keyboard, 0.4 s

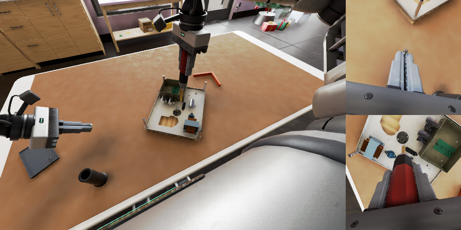R 42 239 368, -5 100 -3, -50 0 87, 31. L -288 351 202, 63 68 37, 50 0 -87, 2. Base. Head -25 54. Camera 1251, 0 81 59, 100 0 0

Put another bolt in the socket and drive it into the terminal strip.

R> a69 r32 s35 k6 j10 x31 L> x2
